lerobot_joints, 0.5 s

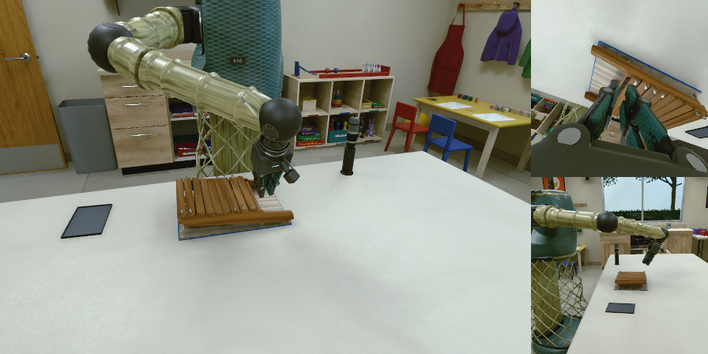R joints 86 13 79 72 111 97 -140, 743 63 133, -47 -9 -88, 30 -95 -7, 13. Torso joints 696. Base. Camera 1463 4 517, -89 8 -45, 8 100 2
{"j1.pos": 85.9, "j2.pos": 12.9, "j3.pos": 79.1, "j4.pos": 72.1, "j5.pos": 111.4, "j6.pos": 96.8, "j7.pos": -139.9, "grip.pos": 12, "t1.pos": 696.2, "forward.pos": 0.0, "left.pos": 0.0, "turn_left.pos": 0.0}

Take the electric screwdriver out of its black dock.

{"j1.pos": 89.4, "j2.pos": 11.4, "j3.pos": 80.1, "j4.pos": 86.1, "j5.pos": 109.6, "j6.pos": 89.8, "j7.pos": -123.4, "grip.pos": 54, "t1.pos": 696.1, "forward.pos": 0.0, "left.pos": 0.0, "turn_left.pos": 0.0}
